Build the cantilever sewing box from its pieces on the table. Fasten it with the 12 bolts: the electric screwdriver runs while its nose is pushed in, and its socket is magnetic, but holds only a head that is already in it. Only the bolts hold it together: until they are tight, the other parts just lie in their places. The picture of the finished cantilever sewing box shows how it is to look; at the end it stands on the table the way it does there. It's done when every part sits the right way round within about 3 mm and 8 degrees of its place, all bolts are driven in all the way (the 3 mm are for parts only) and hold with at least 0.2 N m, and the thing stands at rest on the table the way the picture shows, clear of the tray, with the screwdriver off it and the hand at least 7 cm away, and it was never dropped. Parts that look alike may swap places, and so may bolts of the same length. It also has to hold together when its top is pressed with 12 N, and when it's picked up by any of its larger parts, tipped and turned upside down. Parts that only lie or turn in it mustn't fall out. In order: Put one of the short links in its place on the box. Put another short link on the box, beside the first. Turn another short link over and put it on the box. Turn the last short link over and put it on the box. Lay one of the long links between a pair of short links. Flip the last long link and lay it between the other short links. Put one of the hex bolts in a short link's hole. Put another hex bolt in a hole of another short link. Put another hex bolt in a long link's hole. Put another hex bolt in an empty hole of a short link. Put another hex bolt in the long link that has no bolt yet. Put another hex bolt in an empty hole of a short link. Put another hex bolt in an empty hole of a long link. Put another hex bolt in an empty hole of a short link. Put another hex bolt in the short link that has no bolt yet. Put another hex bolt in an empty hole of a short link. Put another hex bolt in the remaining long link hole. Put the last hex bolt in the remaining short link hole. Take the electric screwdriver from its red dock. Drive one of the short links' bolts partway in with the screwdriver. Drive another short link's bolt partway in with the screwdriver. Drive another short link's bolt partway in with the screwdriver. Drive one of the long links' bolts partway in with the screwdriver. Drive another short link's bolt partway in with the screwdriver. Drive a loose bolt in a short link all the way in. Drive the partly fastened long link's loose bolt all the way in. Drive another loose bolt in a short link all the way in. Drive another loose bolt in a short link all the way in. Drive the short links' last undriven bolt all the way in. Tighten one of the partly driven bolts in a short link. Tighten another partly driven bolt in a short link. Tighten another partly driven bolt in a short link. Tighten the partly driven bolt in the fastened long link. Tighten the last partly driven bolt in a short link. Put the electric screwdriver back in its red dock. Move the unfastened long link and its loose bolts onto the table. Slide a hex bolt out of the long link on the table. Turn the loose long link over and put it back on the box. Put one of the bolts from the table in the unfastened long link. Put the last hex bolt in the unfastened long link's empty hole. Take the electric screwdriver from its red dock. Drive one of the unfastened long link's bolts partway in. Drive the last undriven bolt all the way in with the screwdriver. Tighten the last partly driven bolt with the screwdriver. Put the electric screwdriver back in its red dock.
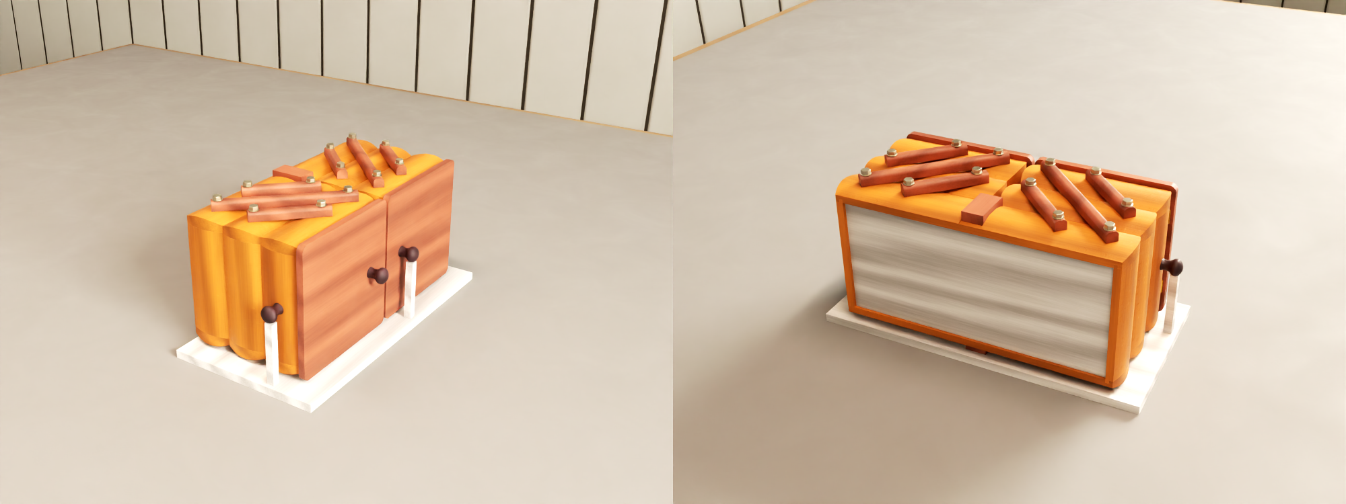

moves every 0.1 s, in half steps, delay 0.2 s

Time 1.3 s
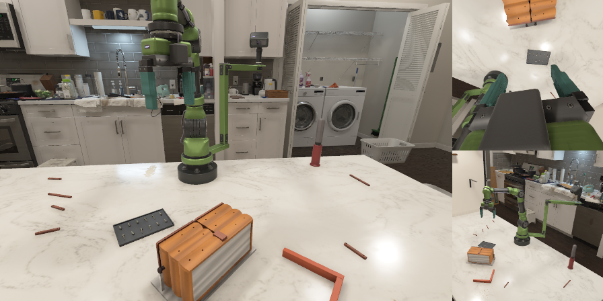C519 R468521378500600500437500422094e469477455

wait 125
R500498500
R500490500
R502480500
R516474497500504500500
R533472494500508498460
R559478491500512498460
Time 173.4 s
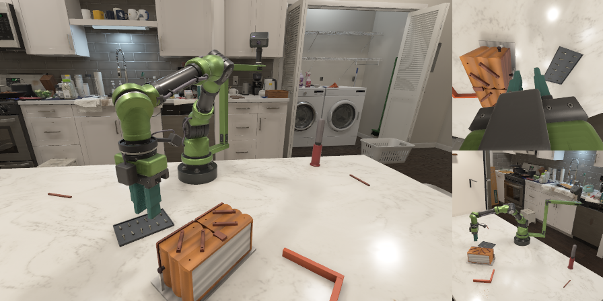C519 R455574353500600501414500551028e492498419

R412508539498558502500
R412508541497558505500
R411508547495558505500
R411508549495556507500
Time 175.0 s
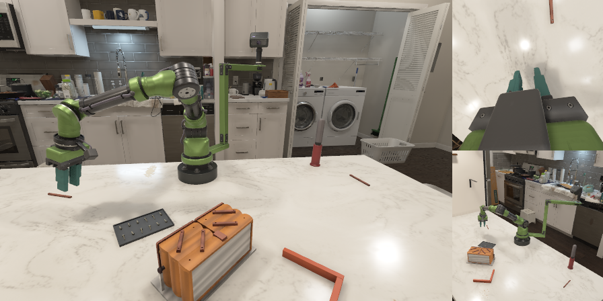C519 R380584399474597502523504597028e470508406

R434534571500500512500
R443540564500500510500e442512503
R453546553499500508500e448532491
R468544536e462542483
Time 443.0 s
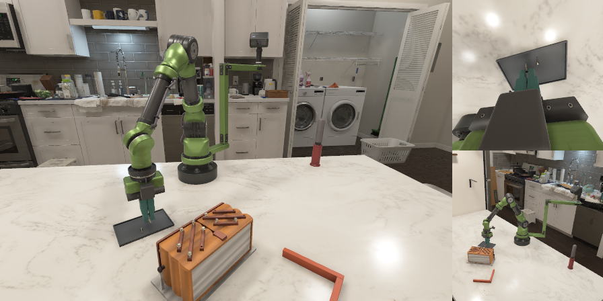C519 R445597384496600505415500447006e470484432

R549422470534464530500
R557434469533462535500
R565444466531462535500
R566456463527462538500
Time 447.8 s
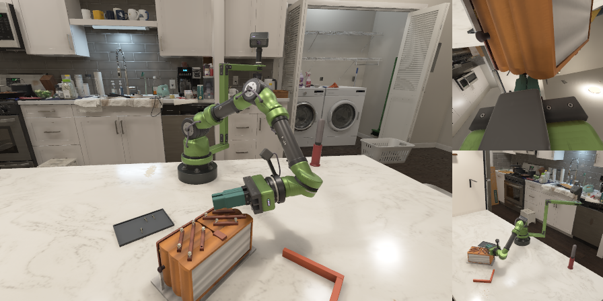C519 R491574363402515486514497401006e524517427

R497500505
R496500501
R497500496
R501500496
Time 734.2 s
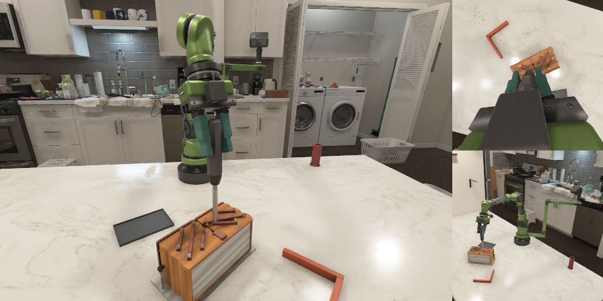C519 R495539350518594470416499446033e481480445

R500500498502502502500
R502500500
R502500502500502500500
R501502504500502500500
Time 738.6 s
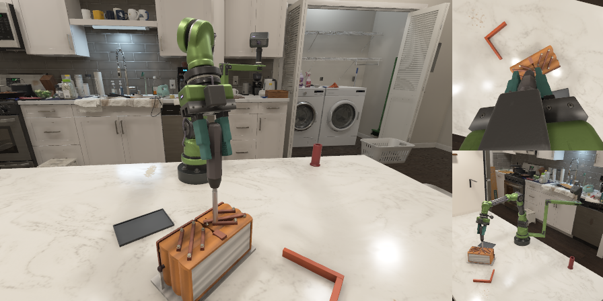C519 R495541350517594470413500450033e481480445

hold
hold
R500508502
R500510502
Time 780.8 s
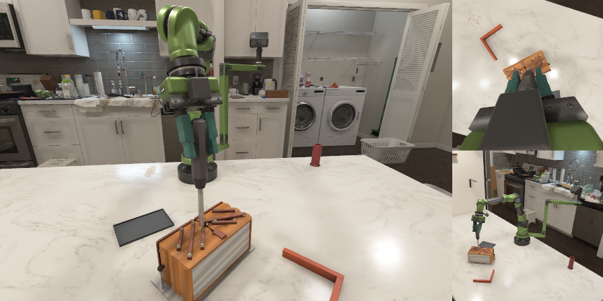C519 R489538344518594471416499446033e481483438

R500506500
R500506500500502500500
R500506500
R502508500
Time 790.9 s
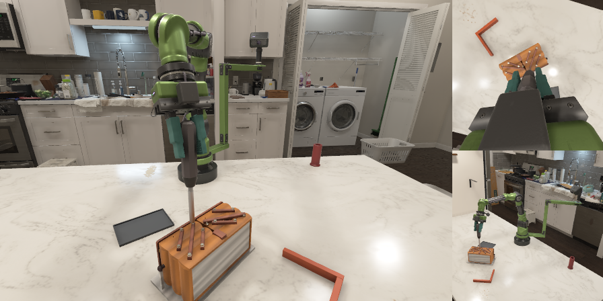C519 R483539348517594470415499447033e478480443

R500508498502502500500
R499510496
R500514498500502502500
R500512502
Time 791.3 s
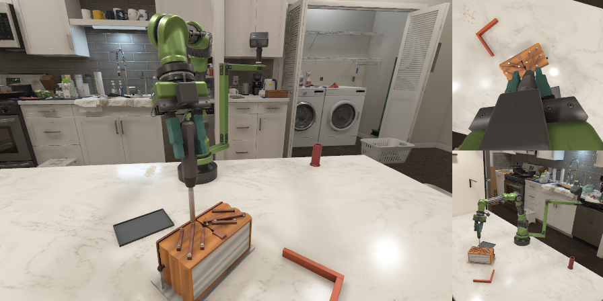C519 R483540348518594471414500448033e478481443

R500510502500502502500
hold
R498510500
R498510500500502500500
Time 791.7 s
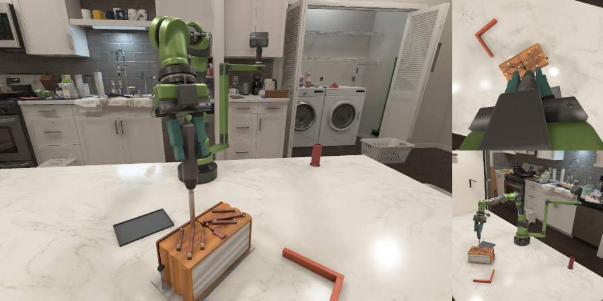C519 R483540348517594470414499449033e479481443

hold
hold
hold
hold
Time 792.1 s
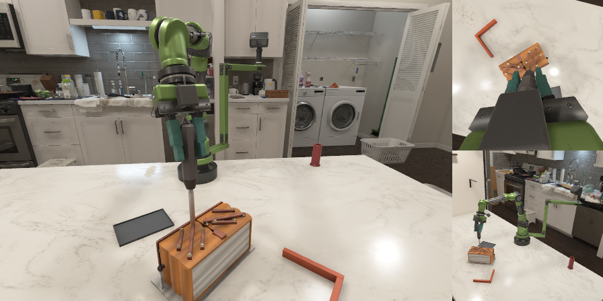C519 R483541348517594470413500450033e478480443

hold
hold
hold
hold
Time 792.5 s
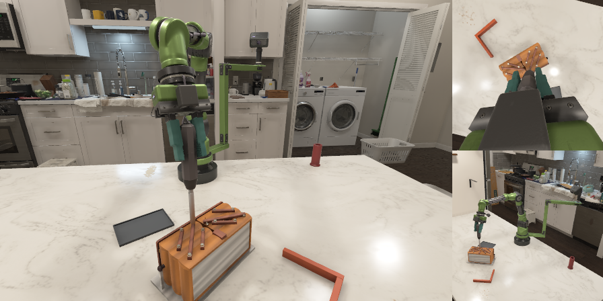C519 R483541348517594470413500450033e478480443

hold
hold
R500508502
hold
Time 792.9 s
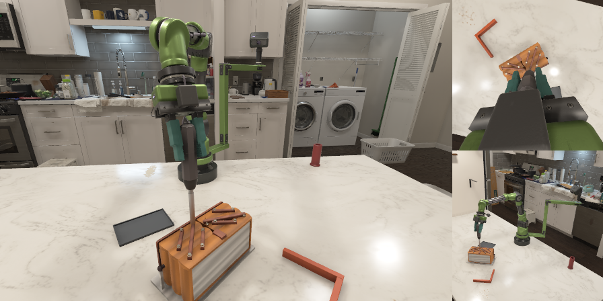C519 R483541348517594470413500450033e478480443

R500510500502500502500
hold
hold
hold
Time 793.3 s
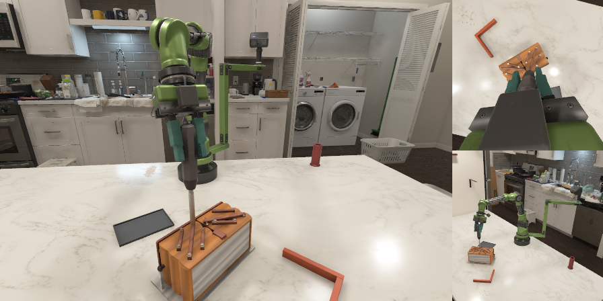C519 R483541348517594470413500450033e478480443

hold
hold
R498510502
hold
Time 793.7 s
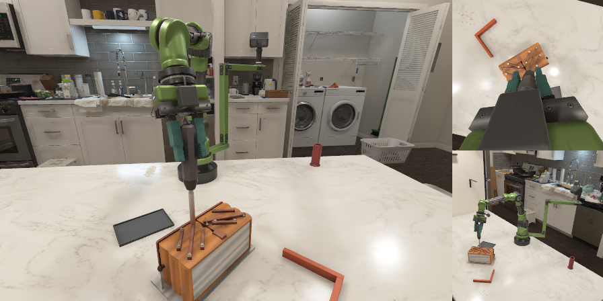C519 R483541348517594470413500450033e479481443

hold
hold
hold
R500506500
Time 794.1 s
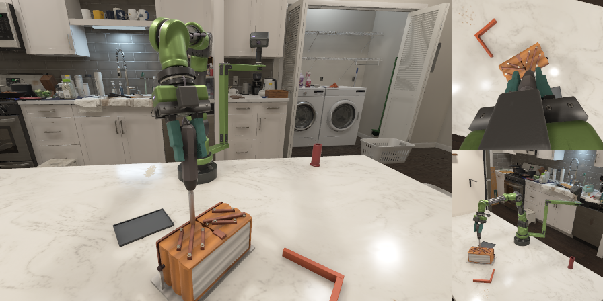C519 R483541348517594470413500450033e478480443

R500500500
R500498502500498502500
R500500502500494502500
R500498500502492502500
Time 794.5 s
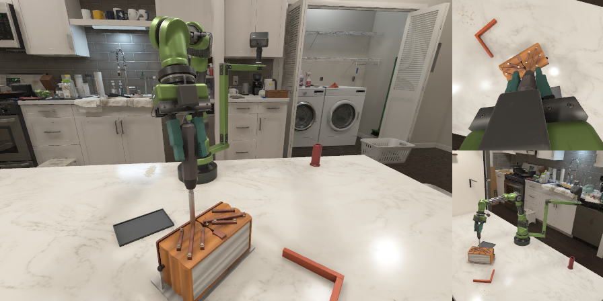C519 R483540348517594470414499449033e478480443

R500490500
R498486500
R498488500500500500500
R500496500
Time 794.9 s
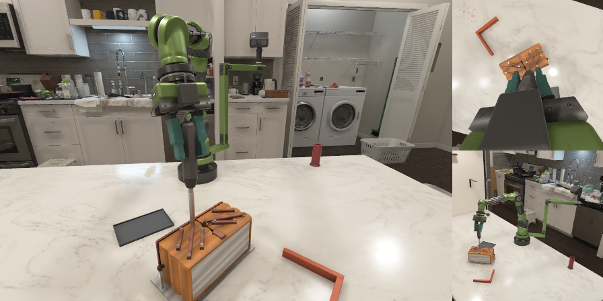C519 R483539349517594471416499446033e478481442

hold
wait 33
R500496500
R498492500
R495488497
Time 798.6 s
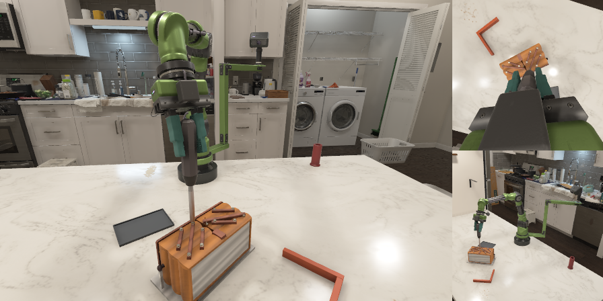C519 R483539348517594471416499446033e478481442

R490486490
R482490481
R474496472
R478502478
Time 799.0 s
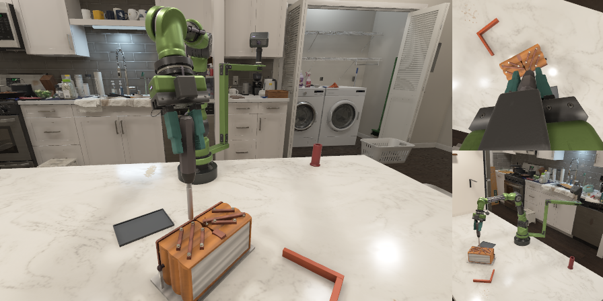C519 R482536347517594471416499446033e478482440

R488506488
R497504494
R498504498
R498504500
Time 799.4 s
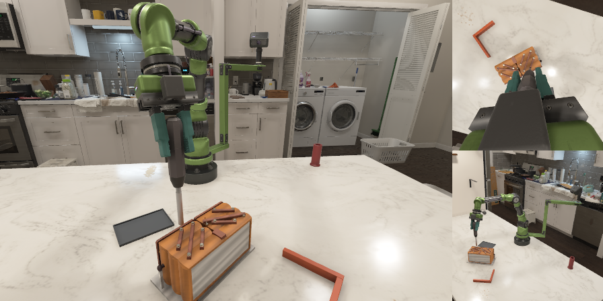C519 R478537343518594471416499446033e478483437

R500506500
R500506502
R500506502
R500504500500502500500
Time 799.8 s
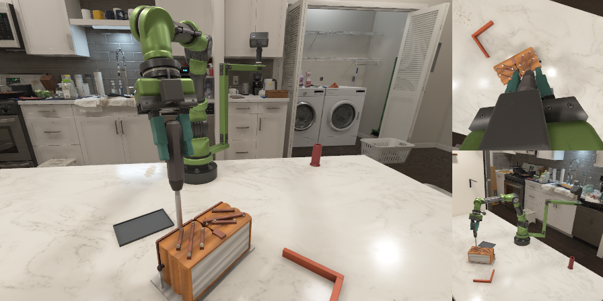C519 R478538343517594471416499446033e478483436

R502508500
hold
R500508502
R498508502500502500500
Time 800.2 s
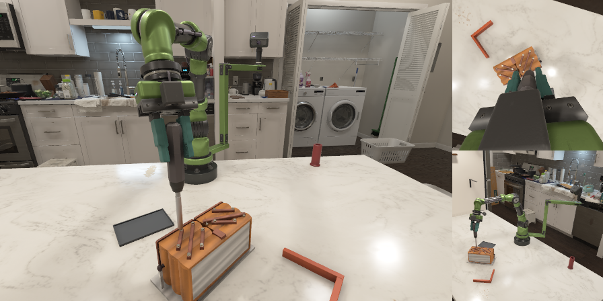C519 R478539343517594471415499447033e478483437

R498508500
R498508498502502500500
R497510496
R498512498502502502500
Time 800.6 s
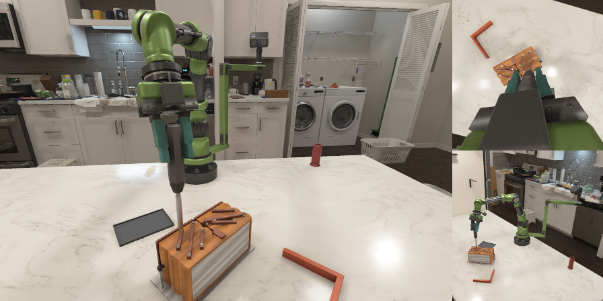C519 R478539343518594471415500448033e478483437

R500514500
R500514502500502502500
hold
hold
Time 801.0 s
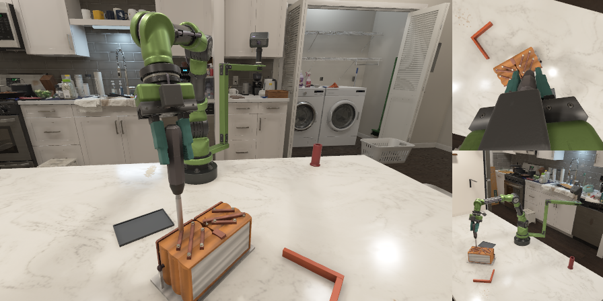C519 R478540343517594471414500449033e479483437

R498510500502502502500
hold
R500510500
hold
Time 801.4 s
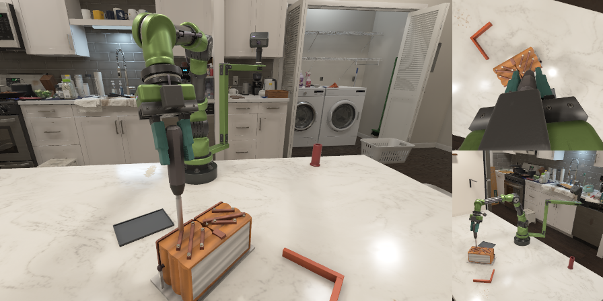C519 R478541343517594470414500450033e479483437

hold
hold
R500510502
hold
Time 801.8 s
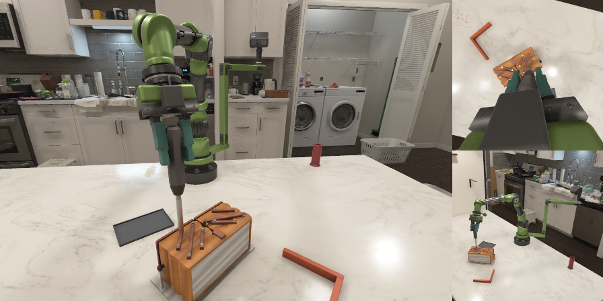C519 R478541343517594471414500450033e479483437

R498510500
R498510500
hold
R500510502
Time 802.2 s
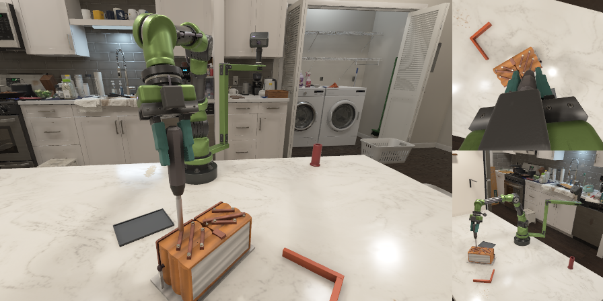C519 R478541343517594470414500450033e479483437

hold
hold
R498508500
hold
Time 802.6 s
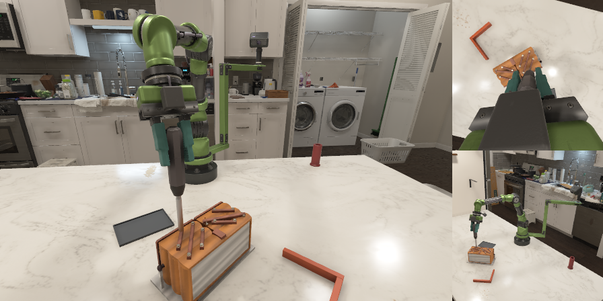C519 R478541343517594470413499450033e479483437

R498510500
hold
hold
hold
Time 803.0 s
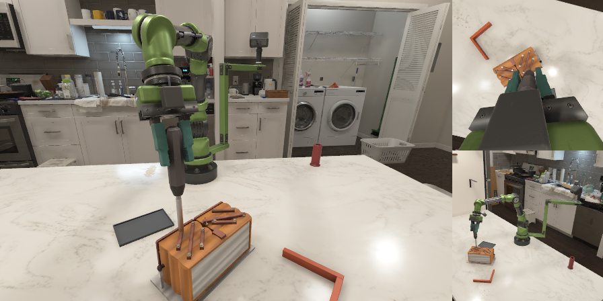C519 R478541343517594471414500449033e479483436

hold
R500510500
hold
hold
hold
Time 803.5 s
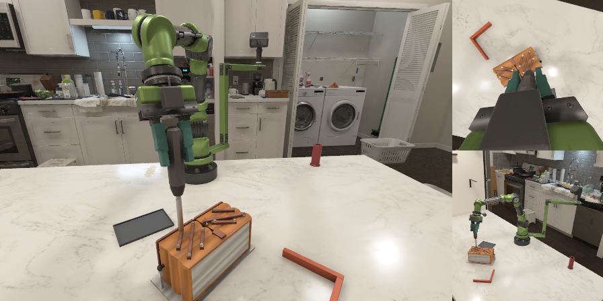C519 R478541343517594471414500450033e479483436

R498504500
R498500500
R498500500500496500500
R498502502500492500500
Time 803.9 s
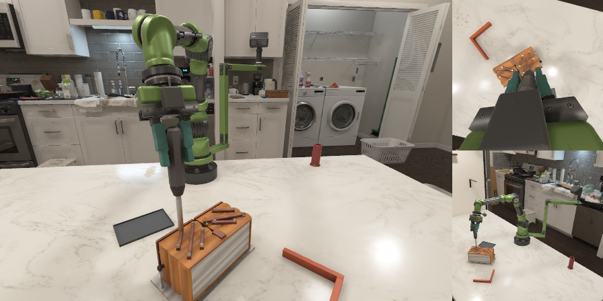C519 R478541343517594471414500450033e479483436

R500496502
R500490500500498502500
R500488500
R500490500
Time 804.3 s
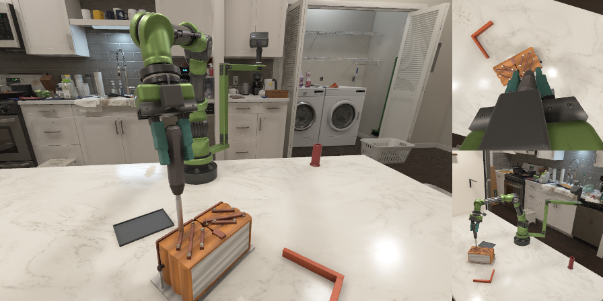C519 R478540343518594471415500447033e478483436

hold
hold
hold
hold
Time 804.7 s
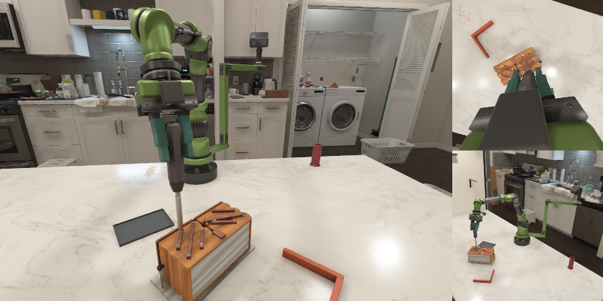C519 R478539343517594471416499446033e478483436

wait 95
R500492500
R500484500
R511476502500492500500
R529472505500482500500
R559474511500474500500
R586478516500470500500
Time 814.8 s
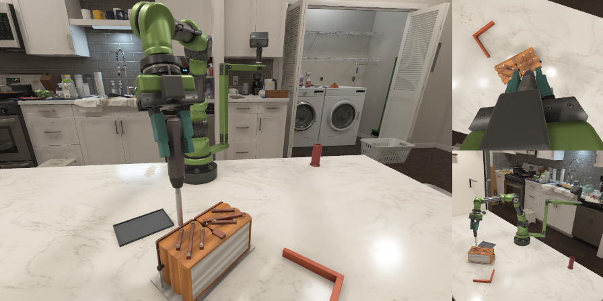C519 R478536343518594472417499444033e478483436

R600480522500472500500
R601484528500474498500
R600490532500474498500
R598492535500476500500
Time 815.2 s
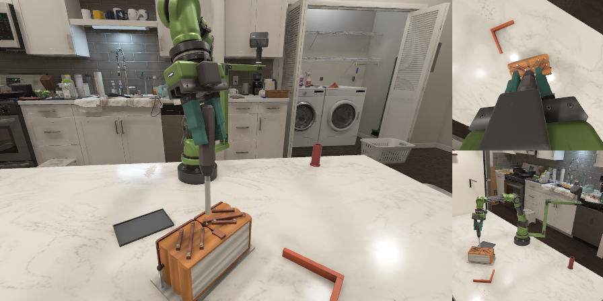C519 R495531346523594476430499429033e481483437

R599494539500478500500
R597496543500478500500
R597496549502478500500
R593494554502478500500
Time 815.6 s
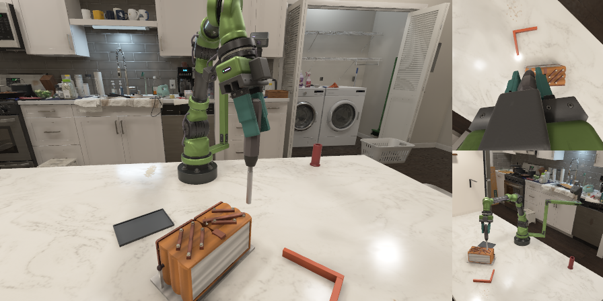C519 R520530355528594481446499416033e485482441

R590496557500478500500
R588498559500480498500
R587500561500480498500
R583502564500480500500
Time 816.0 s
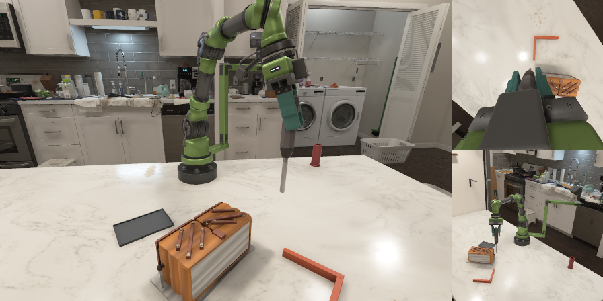C519 R538529365530594486459499409033e488482444

R581500566500480500500
R580498569500480500500e525504516
R576496571500480500500
R573494576500482500500
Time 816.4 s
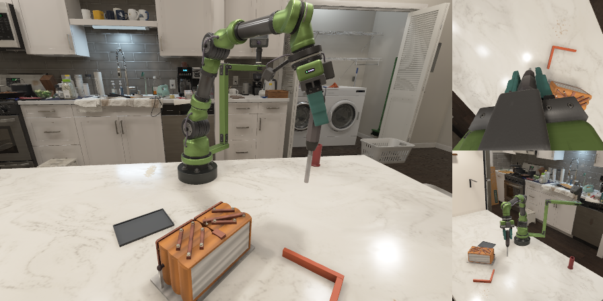C519 R556529379532594490473499404033e491482447

R571496578502482500500
R570498581502480500500
R566500583500480498500
R560500584500480498500
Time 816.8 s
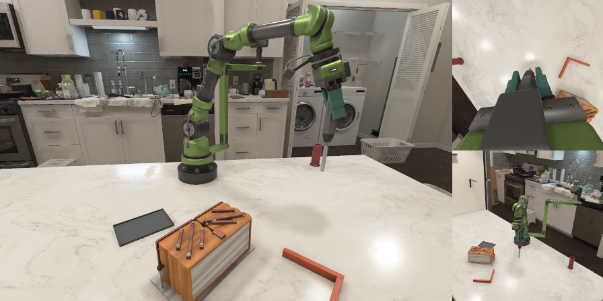C519 R575529398533594496489500401033e498483451

R556500585500482500500
R555500589500482500500
R552502594500480500500
R548502597500480500500
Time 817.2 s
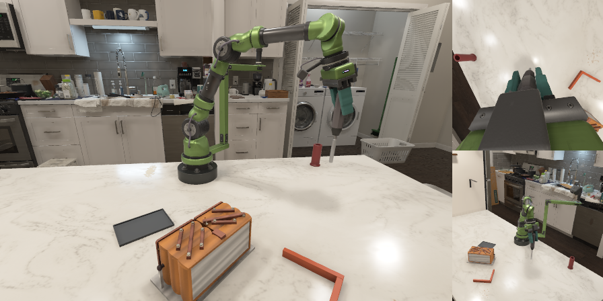C519 R587529414534594500502499400033e501484454

R545502599500480500500
R541502602502480500500
R537504603502480500500
R533504600500480500500
